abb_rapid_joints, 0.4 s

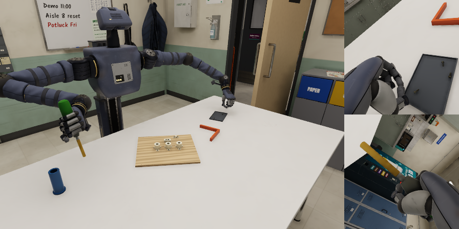R joints 84 83 -104 133 -11 -87 19, 489 -481 281, 28 -95 -11, 96 28 4, 0, tips 37 66 102, 19 34 72, 5 33 73, -9 29 70, -21 27 68. L joints 54 84 -85 57 154 -52 -77, 437 620 49, 0 -18 -98, -93 37 -7, 0, tips 18 -38 103, 20 -50 103, 7 -44 72, -10 -40 63, -21 -39 57. Torso joints 663. Camera 1186 -617 624, -66 63 -41, 69 73 0
T_ROB_R: MoveAbsJ [84.5,82.6,-104.0,132.5,-11.1,-87.0,19.3], vmax, fine, tool0;
T_ROB_R: g_MoveTo 0.0;
T_ROB_R: Set_thumb [36.7,65.5,101.7];
T_ROB_R: Set_index [19.4,34.2,72.5];
T_ROB_R: Set_middle [5.4,33.1,72.6];
T_ROB_R: Set_ring [-8.9,28.7,69.6];
T_ROB_R: Set_little [-20.5,27.3,67.7];
T_ROB_L: MoveAbsJ [54.1,83.8,-85.5,57.3,154.0,-51.9,-77.0], vmax, fine, tool0;
T_ROB_L: g_MoveTo 0.0;
T_ROB_L: Set_thumb [17.8,-38.3,102.6];
T_ROB_L: Set_index [20.1,-50.5,103.3];
T_ROB_L: Set_middle [6.5,-43.6,71.6];
T_ROB_L: Set_ring [-9.7,-40.1,63.5];
T_ROB_L: Set_little [-21.2,-39.5,57.4];
Set_torso [662.8];

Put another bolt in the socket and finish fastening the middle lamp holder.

T_ROB_R: MoveAbsJ [86.4,72.3,-104.4,128.4,-9.4,-82.6,24.3], vmax, fine, tool0;
T_ROB_R: Set_thumb [33.7,72.5,97.8];
T_ROB_R: Set_index [20.4,44.2,56.5];
T_ROB_R: Set_middle [5.4,41.1,53.6];
T_ROB_R: Set_ring [-10.6,38.8,46.7];
T_ROB_R: Set_little [-21.5,38.3,46.7];
T_ROB_L: MoveAbsJ [53.7,83.5,-85.6,56.7,154.8,-51.8,-77.7], vmax, fine, tool0;
T_ROB_L: g_MoveTo 3.0;
T_ROB_L: Set_thumb [17.8,-34.2,106.2];
T_ROB_L: Set_index [17.9,-60.0,107.7];
T_ROB_L: Set_middle [6.5,-43.7,74.1];
T_ROB_L: Set_ring [-9.8,-40.2,65.1];
T_ROB_L: Set_little [-21.2,-39.5,59.2];
Set_torso [666.4];
